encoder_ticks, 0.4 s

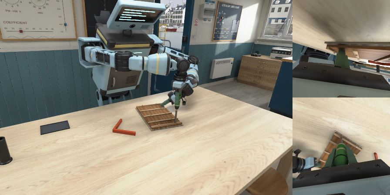R joints 114 -8 -89 52 -92 90 30, 563 73 929, 0 -1 -100, 50 -86 0, 30. L joints 92 53 -99 104 -57 67 78, 325 167 790, -54 -55 -63, 71 -70 0, 0. Torso joints 416. Base. Camera 1241 -632 1321, -76 54 -37, 57 82 3
3344,1956,1030,2638,1005,3070,2386,30,3089,2649,920,3226,1403,2808,2936,0,416,0,0,2048

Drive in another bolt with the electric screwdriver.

3338,1957,1028,2636,1002,3063,2385,0,3087,2646,916,3223,1395,2805,2936,0,416,0,0,2048
